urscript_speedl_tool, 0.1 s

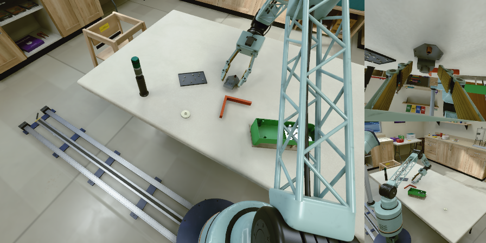R 261 626 677, -45 52 -72, 85 0 -53, 81. Base. Head 2 57. Camera 664, 0 84 55, 100 0 0

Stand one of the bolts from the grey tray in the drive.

speedl(in_tool([-0.001, 0.003, -0.017, 0.00, 0.00, 0.00]), a=5)
rq_move(139)
set_base([0.000, 0.000, 0.00])
set_head([0.00, 0.00])
